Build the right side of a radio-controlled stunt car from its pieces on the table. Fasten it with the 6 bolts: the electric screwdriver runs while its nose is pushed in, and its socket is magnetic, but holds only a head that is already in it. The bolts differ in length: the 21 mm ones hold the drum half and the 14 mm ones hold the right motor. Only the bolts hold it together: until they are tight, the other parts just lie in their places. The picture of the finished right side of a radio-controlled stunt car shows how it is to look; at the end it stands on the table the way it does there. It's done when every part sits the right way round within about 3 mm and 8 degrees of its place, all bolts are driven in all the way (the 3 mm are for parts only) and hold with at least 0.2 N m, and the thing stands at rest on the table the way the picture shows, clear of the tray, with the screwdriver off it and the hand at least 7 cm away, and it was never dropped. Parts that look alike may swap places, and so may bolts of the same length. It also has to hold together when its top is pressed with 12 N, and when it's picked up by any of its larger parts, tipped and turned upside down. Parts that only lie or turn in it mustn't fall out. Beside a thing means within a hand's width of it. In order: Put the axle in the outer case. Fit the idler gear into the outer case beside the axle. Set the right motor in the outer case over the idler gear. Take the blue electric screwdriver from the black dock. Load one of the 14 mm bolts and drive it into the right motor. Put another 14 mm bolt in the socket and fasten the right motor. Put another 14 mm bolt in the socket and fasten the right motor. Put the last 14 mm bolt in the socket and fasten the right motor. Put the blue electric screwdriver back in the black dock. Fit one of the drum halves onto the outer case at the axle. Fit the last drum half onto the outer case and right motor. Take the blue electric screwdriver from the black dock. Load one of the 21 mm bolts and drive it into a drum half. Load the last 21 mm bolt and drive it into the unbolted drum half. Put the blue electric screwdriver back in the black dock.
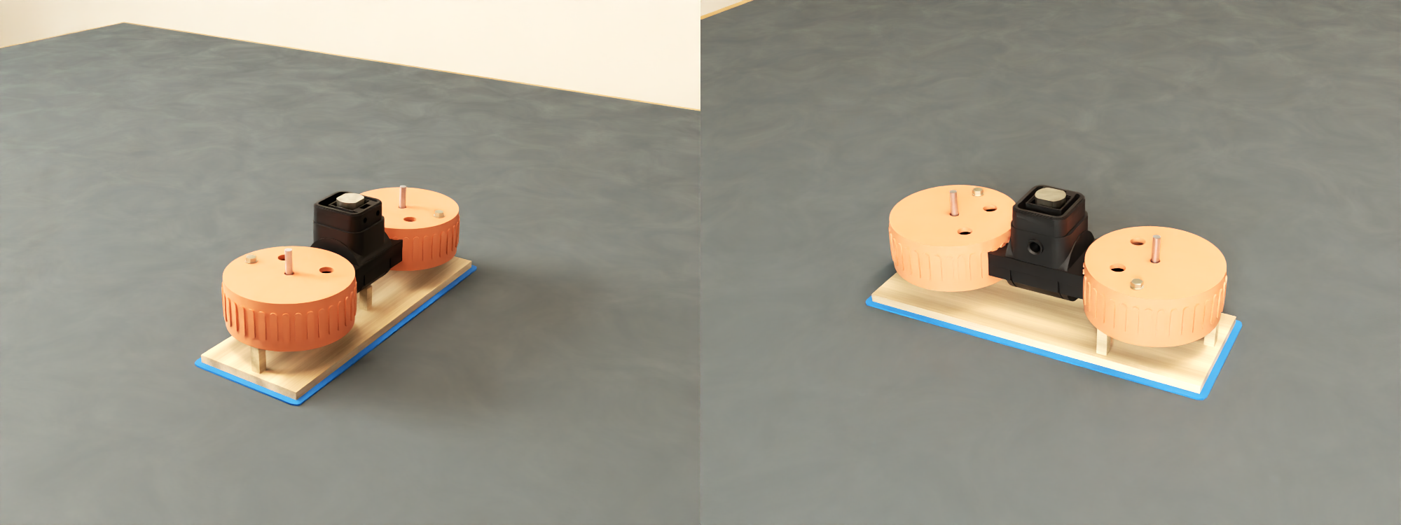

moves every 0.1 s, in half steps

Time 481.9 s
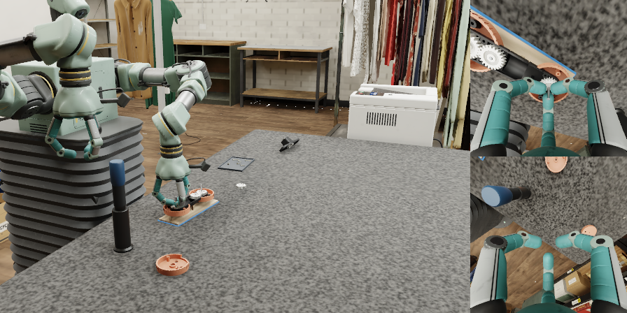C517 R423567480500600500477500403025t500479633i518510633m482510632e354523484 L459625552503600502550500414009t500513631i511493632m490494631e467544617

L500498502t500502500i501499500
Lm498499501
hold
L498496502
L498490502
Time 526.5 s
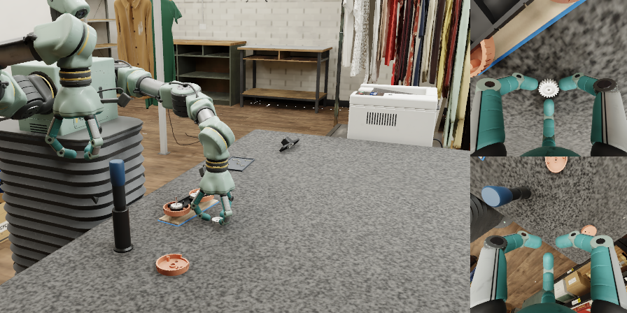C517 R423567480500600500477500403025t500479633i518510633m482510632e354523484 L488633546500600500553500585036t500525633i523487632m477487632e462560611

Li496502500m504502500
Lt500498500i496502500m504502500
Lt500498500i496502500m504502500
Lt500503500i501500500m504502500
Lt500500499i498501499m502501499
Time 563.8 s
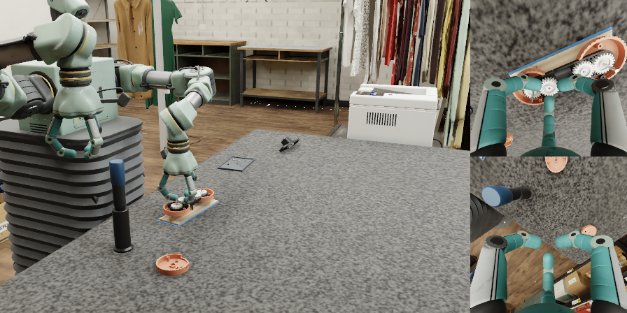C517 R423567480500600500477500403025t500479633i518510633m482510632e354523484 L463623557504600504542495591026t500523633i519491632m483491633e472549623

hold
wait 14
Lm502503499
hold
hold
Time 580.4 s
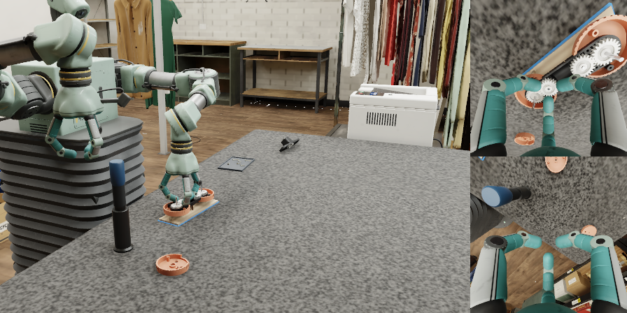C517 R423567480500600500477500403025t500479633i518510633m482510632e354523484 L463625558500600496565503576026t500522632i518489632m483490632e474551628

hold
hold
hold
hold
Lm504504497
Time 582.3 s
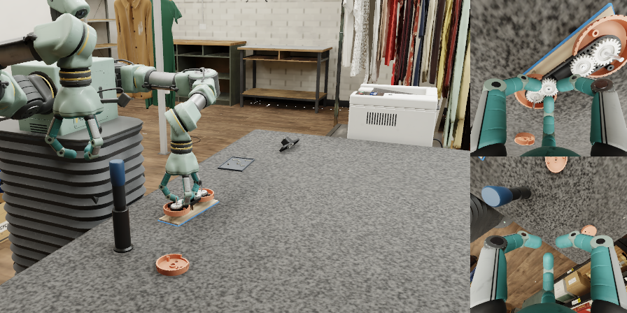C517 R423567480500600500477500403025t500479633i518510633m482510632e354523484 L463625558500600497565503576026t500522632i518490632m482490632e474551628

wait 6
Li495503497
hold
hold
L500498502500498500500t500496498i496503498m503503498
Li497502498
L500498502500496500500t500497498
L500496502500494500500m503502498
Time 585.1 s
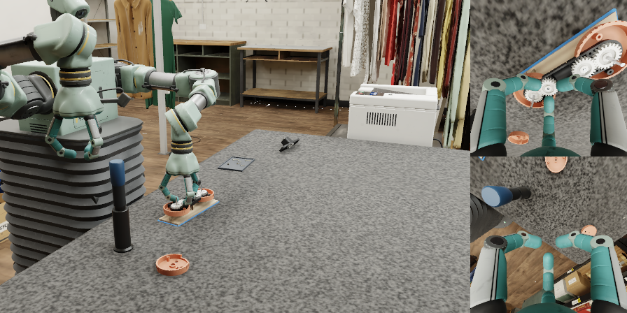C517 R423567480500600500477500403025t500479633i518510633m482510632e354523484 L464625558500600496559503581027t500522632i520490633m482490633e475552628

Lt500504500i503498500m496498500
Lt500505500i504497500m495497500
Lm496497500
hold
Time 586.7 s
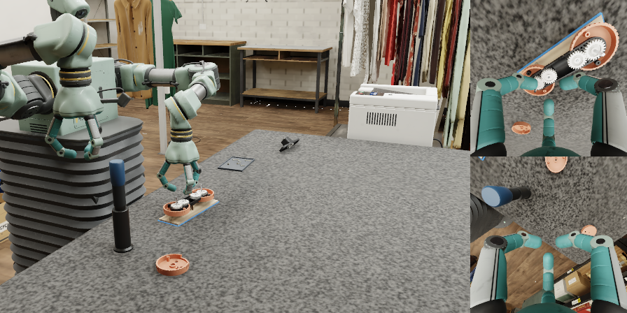C517 R423567480500600500477500403025t500479633i518510633m482510632e354523484 L464616557500600496559503581038t500527632i523486633m477487633e475545629

L498458504
L498474504
hold
L498492502
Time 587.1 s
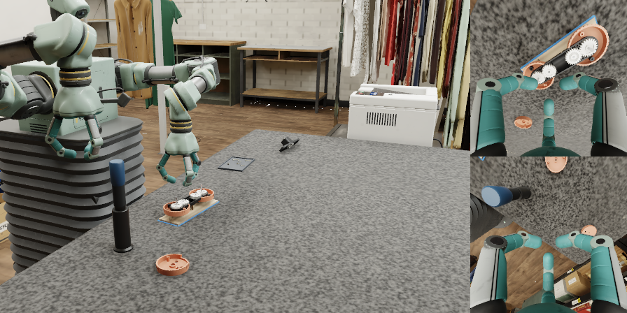C517 R423567480500600500477500403025t500479633i518510633m482510632e354523484 L464610558500600496559503581038t500527632i523486633m477487633e474542629

hold
hold
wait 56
L498500504
L498506504
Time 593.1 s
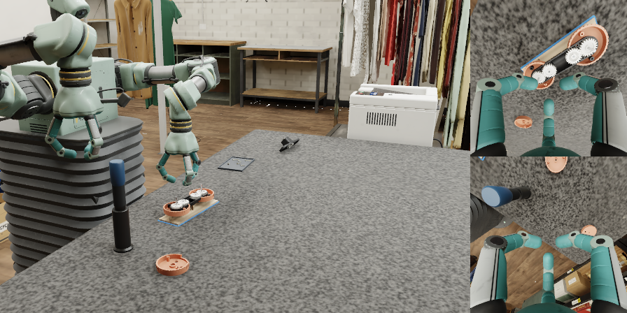C517 R423567480500600500477500403025t500479633i518510633m482510632e354523484 L463610558500600496559503581038t500527632i523486633m477487633e474542629

L498518504502498500500
L498532504502496500500
L498544504504496500500
L499554506504494502500
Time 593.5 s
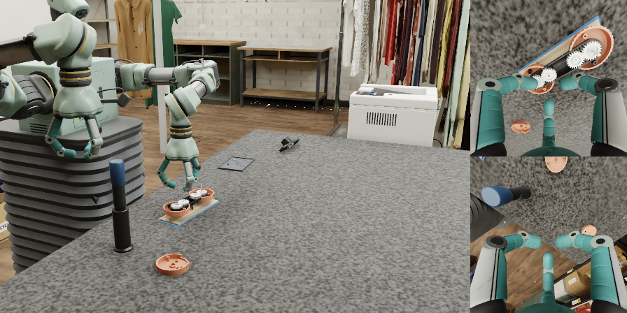C517 R423567480500600500477500403025t500479633i518510633m482510632e354523484 L463615558500600498557502582038t500527632i523486633m477487633e474544628

L499554506
L498548504502496500500
L498536504502498500500
L498522502
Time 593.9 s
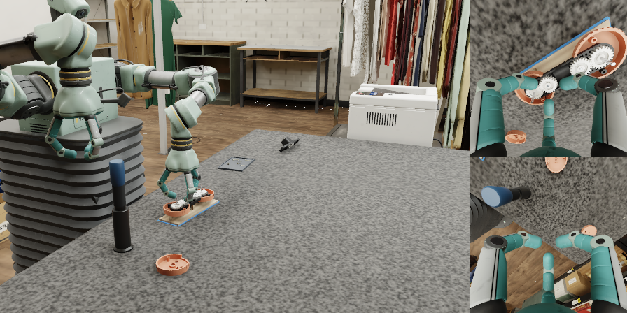C517 R423567480500600500477500403025t500479633i518510633m482510632e354523484 L463622558499600499556501583038t500527632i523486633m477487633e474550627

hold
hold
hold
L500498502
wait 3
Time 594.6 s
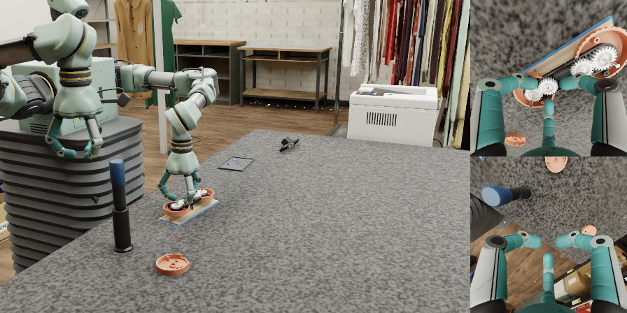C517 R423567480500600500477500403025t500479633i518510633m482510632e354523484 L464624558499600500555501583038t500527632i523486633m477487633e474551627

hold
L498500502
hold
L498502502
hold
L498500502
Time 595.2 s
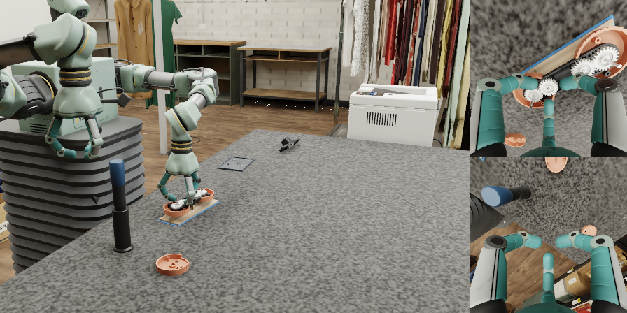C517 R423567480500600500477500403025t500479633i518510633m482510632e354523484 L463624558499600500555501583038t500527632i523486633m477487633e474551627

L498500502
L498502502
hold
L498502502
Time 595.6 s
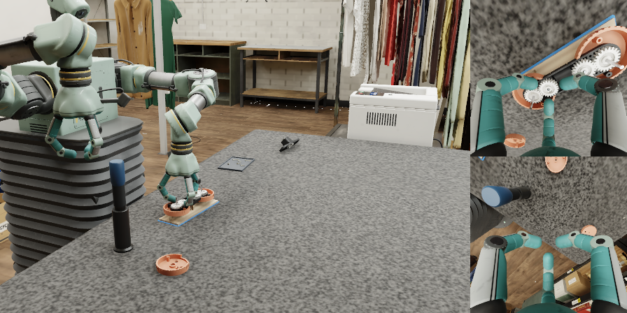C517 R423567480500600500477500403025t500479633i518510633m482510632e354523484 L463625558499600500555501583038t500527632i523486633m477487633e474551627

L498502502
L498502502
hold
hold
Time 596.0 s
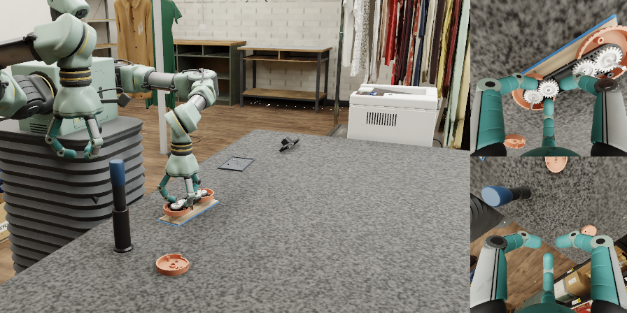C517 R423567480500600500477500403025t500479633i518510633m482510632e354523484 L463626558499600500555501583038t500527632i523486633m477487632e474552627

Lt500495500i496503500m504502500
hold
Lt500495500i496502500m504502500
Lt500497500i496502500m504502500
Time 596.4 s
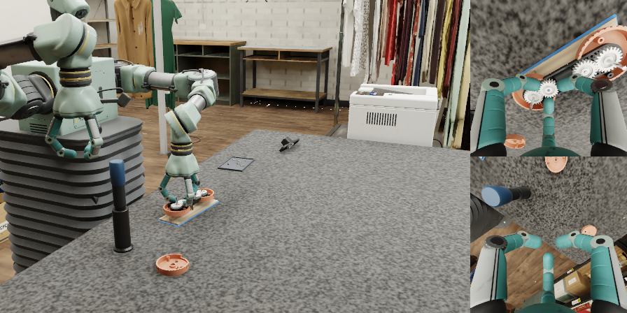C517 R423567480500600500477500403025t500479633i518510633m482510632e354523484 L463626558499600500555501583029t500522632i520489632m480489632e474552627

Lt500497500i496502500m504502500
Lt500502500i499500500m501500500
Lt500500499i497502498m503501498
Lm503502497
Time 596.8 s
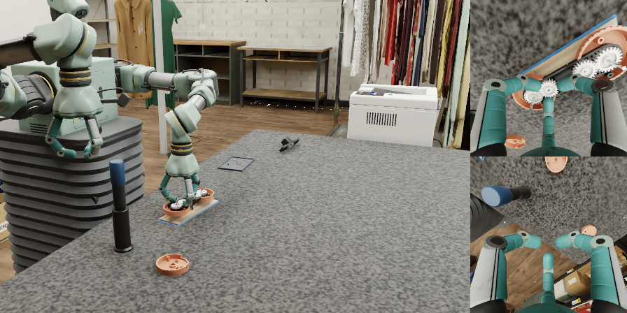C517 R423567480500600500477500403025t500479633i518510633m482510632e354523484 L463626558499600500556501583027t500522632i518490632m482489632e474552627

Lt500497499i496502498m504502498
hold
hold
Li496502498
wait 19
Lm504502498
hold
hold
hold
hold
hold
hold
hold
hold
hold
hold
Li495502498
hold
hold
hold
Li496502498
hold
hold
hold
hold
Lm505501498
L498498502500498500500
L498498502500494500500
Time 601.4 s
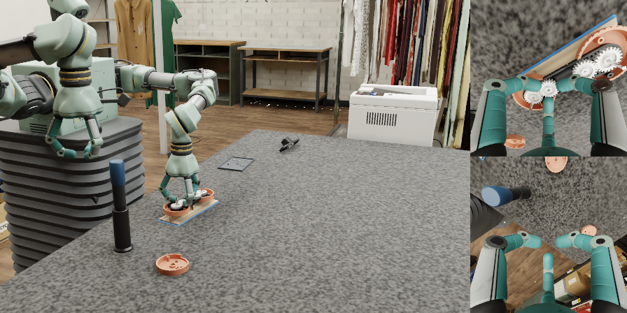C517 R423567480500600500477500403025t500479633i518510633m482510632e354523484 L463626558499600500555501583026t500522632i518489632m482489632e474552627

L498498502500492500500
L498498502500488500500
L498498502500488500500m504502498
L498498502500490500500
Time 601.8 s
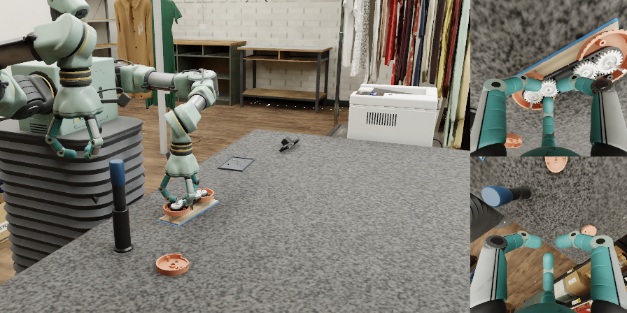C517 R423567480500600500477500403025t500479633i518510633m482510632e354523484 L463625558499600500552500586026t500522632i518490633m482489632e474552627

L498498502500492500500
hold
Li495502497
hold
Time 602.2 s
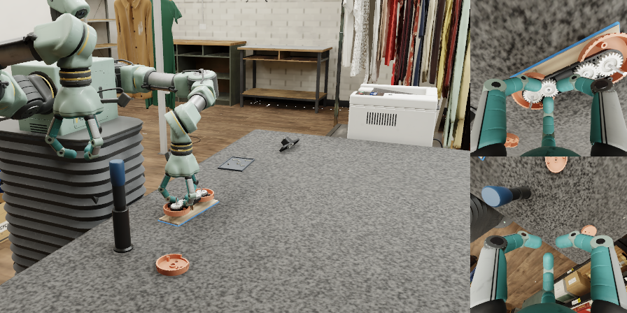C517 R423567480500600500477500403025t500479633i518510633m482510632e354523484 L463625558499600500548500588026t500522632i518490633m482489632e474552627

hold
hold
hold
hold
hold
hold
hold
hold
hold
hold
hold
hold
Li495501498
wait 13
Li495502497
hold
hold
hold
hold
hold
hold
hold
hold
L498498502498502500500
hold
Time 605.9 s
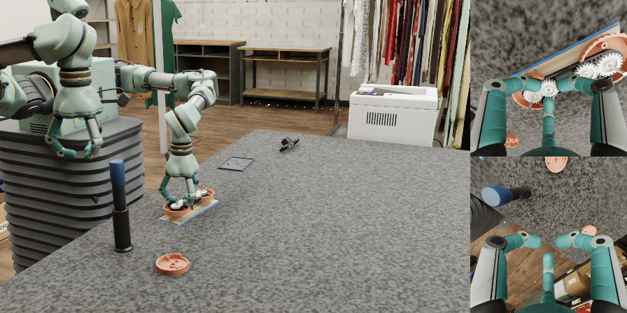C517 R423567480500600500477500403025t500479633i518510633m482510632e354523484 L463625558499600500548500588026t500522632i518489632m482489632e474552627

L500498502500504500500
L500498502500504500500t500499499m504501498
L500498502500504500500
L498498502500504500500
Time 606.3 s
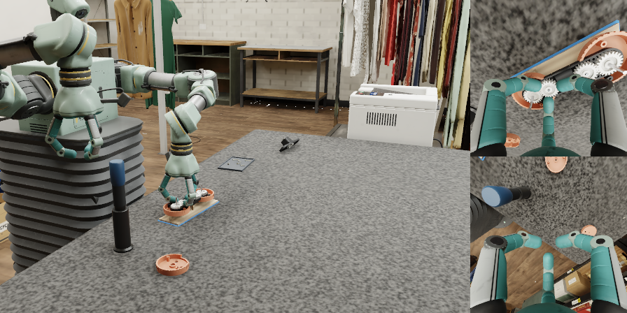C517 R423567480500600500477500403025t500479633i518510633m482510632e354523484 L463625558499600500550501587026t500522632i518489632m482489632e474552627

hold
hold
hold
hold
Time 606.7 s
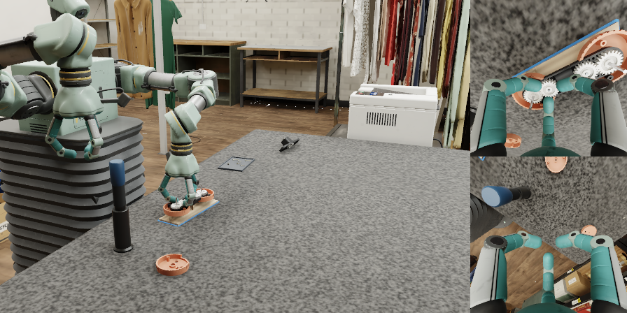C517 R423567480500600500477500403025t500479633i518510633m482510632e354523484 L463625558499600500551501586026t500522632i518489632m482489632e474552626

hold
hold
Li496502498m504501499
Lt500499500i498501499m502500499
Lt500501500i501500500m499500500
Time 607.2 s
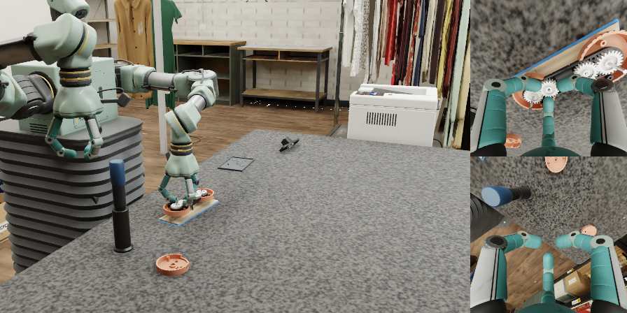C517 R423567480500600500477500403025t500479633i518510633m482510632e354523484 L463625558499600500551500586026t500522632i518489632m482489632e474552626

Lt500502500i502499500m498499500
Lt500504500i503498500m497498500
Lt500505500i504497500m496497500
Li504497500m496498500
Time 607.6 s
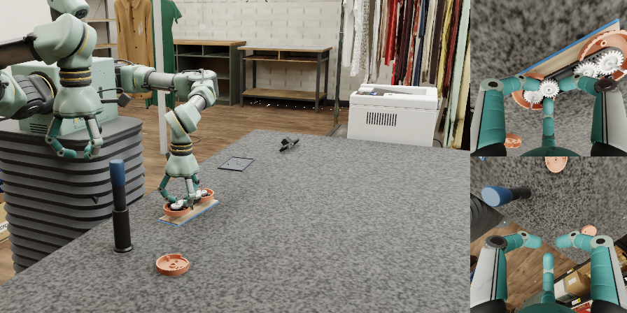C517 R423567480500600500477500403025t500479633i518510633m482510632e354523484 L463626558499600500551500586034t500526632i521487632m479487632e474552626

Li503498500
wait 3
L500496502
L500492502
L500486504
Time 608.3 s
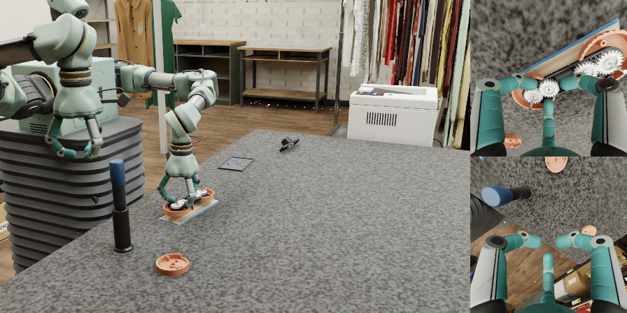C517 R423567480500600500477500403025t500479633i518510633m482510632e354523484 L463625558499600500551500586038t500528632i523486632m477487632e474552626

L498476504
L498462504
L498448502
L498438502
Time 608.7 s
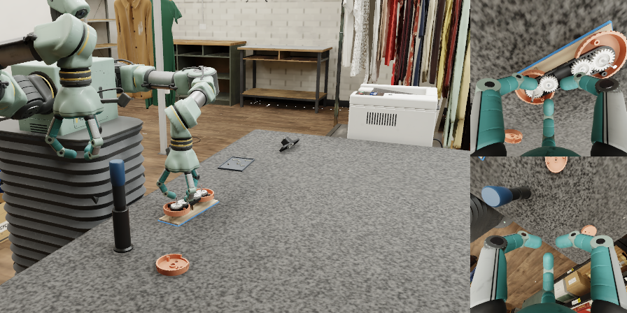C517 R423567480500600500477500403025t500479633i518510633m482510632e354523484 L463621558499600500551501586038t500528632i523486632m477487632e474549627

L498436502
L500444502
L498458502
L500474502
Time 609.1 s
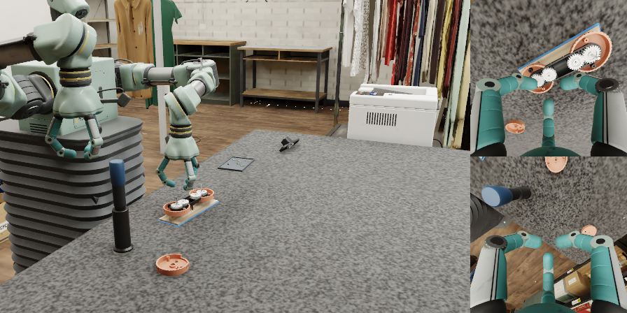C517 R423567480500600500477500403025t500479633i518510633m482510632e354523484 L463613558499600500551501586038t500528632i523486632m477487632e474543627

L498486502
hold
hold
hold
hold
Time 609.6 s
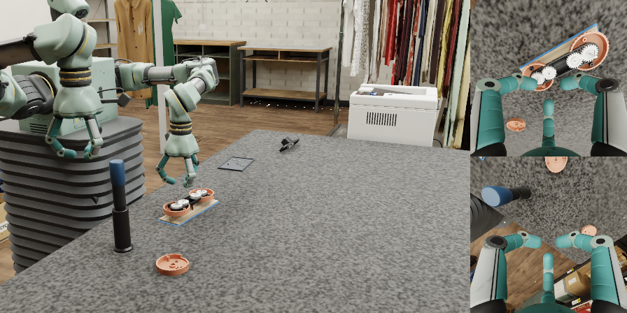C517 R423567480500600500477500403025t500479633i518510633m482510632e354523484 L463611558499600500551501586038t500528632i523486632m477487632e473542627

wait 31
L500502504
L500508504498502500500
L500520504498504500500
L500532502498506498500
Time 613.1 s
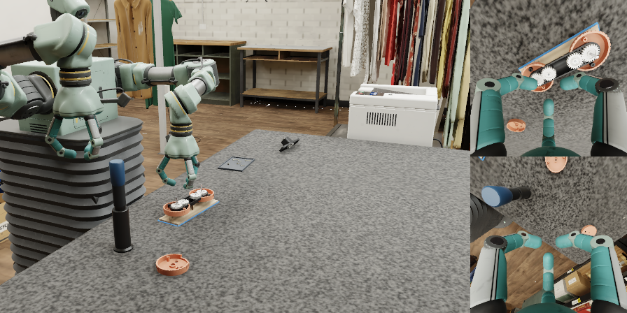C517 R423567480500600500477500403025t500479633i518510633m482510632e354523484 L464613558499600499552501586038t500528632i523486632m477487632e474543628

L500544504500508498500
L500550504500508498500
L500546504
L498540504500504500500
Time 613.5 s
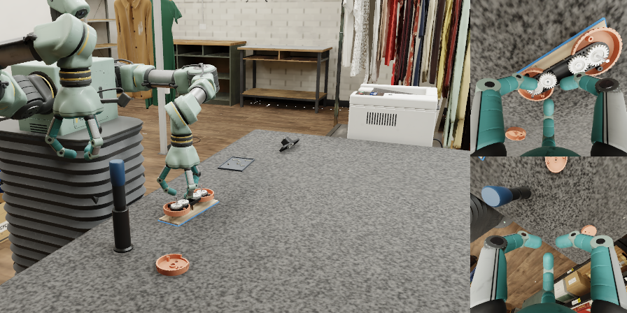C517 R423567480500600500477500403025t500479633i518510633m482510632e354523484 L464620558500600499555501584038t500528632i523486632m477487632e474548627

L498528504
L498518504
hold
hold
